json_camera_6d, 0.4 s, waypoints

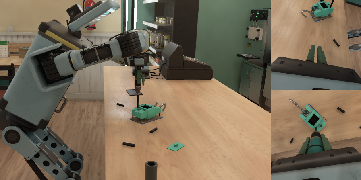R 16 -51 1607, 1 97 25, 10 25 -96, 36. L 41 -44 1956, 5 86 -51, -100 0 -9, 10. Base. Camera 578, 2 -97 -26
{"right": {"position": [0.016, -0.051, 1.607], "rotation": [0.995, -0.032, 0.092, 0.097, 0.248, -0.964], "gripper": 0.036}, "left": {"position": [0.041, -0.044, 1.956], "rotation": [0.078, -0.511, -0.856, -0.996, 0.004, -0.092], "gripper": 0.010}, "base": [0.000, 0.000, 0.000]}

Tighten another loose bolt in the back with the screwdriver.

{"right": {"position": [0.016, -0.047, 1.607], "rotation": [0.995, -0.022, 0.096, 0.099, 0.259, -0.961], "gripper": 0.000}, "left": {"position": [0.041, -0.044, 1.956], "rotation": [0.077, -0.513, -0.855, -0.996, 0.004, -0.093], "gripper": 0.010}, "base": [0.000, -0.001, 0.000]}
